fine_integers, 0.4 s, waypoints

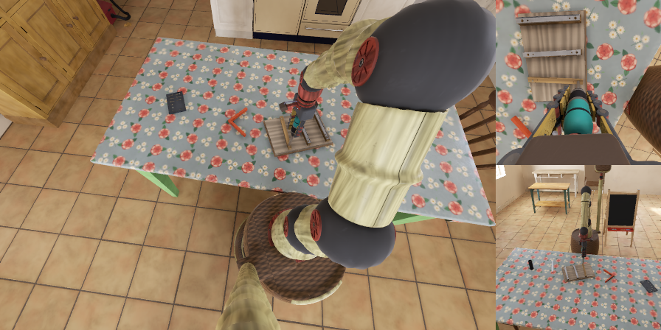R 423 -176 929, 0 -2 -100, -100 8 0, 34. Base. Camera 32 171 1632, 38 -13 -91, -31 -95 0
42292,-17608,92921,21184,-23039,221,3364,0,0,0

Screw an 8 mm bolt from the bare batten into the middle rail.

42208,-17696,93974,21160,-23025,155,0,-12,-17,-1
